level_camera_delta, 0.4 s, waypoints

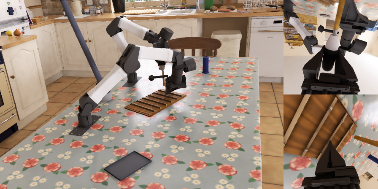R 93 597 1452, -7 89 45, -12 -46 88, 0. L 77 447 1524, -11 16 -98, 99 -6 -12, 36. Camera 1389, -3 38 92, 100 7 0

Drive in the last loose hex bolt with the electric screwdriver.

R500500500500500500500 L495503502503500506490
